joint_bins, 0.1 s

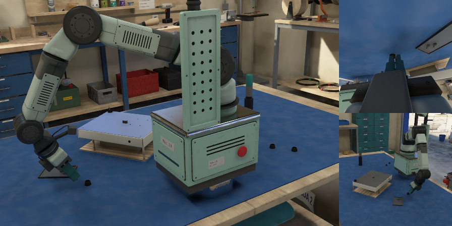R joints -67 64 4 89 -23 56 -13, 209 357 46, 10 -48 -87, 98 17 1, 8. Camera -847 588 608, 82 -46 -34, -50 -86 -5

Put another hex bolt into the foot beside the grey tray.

127 130 128 125 129 134 129 1
